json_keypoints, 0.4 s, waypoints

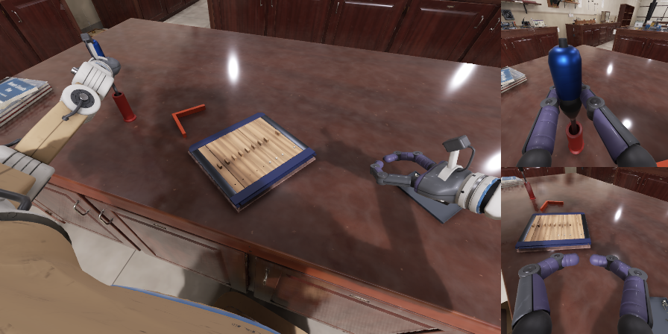R 505 -57 187, 47 78 -41, 86 -52 0, 14, tips 0 -15 130, 0 15 131. L 515 771 219, 67 72 -20, 74 -67 5, 13, tips 0 -10 150, 0 -39 157. Base. Head 28 50. Camera 95 39 546, 56 30 -77, 47 -88 0
{"right": {"points": [448.2, -150.5, 236.3, 490.1, -48.1, 186.7, 519.2, -65.8, 186.6], "thumb": [0.0, -15.4, 129.9], "index": [0.0, 15.2, 130.7]}, "left": {"points": [434.6, 685.3, 243.2, 526.8, 760.4, 220.3, 502.5, 782.5, 218.5], "thumb": [0.0, -9.9, 149.5], "index": [0.0, -39.4, 156.9]}, "base": [0.0, 0.0, 0.000], "head": [0.488, 0.874]}

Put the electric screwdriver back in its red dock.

{"right": {"points": [448.2, -150.9, 236.2, 489.8, -48.4, 186.7, 519.3, -66.2, 186.6], "index": [0.0, 15.8, 131.1]}, "left": {"points": [434.4, 685.6, 193.4, 521.7, 765.1, 170.0, 506.9, 778.5, 169.0], "thumb": [5.0, -58.3, 107.6], "index": [-5.0, 24.7, 139.9]}, "base": [0.0, 0.2, -0.001]}
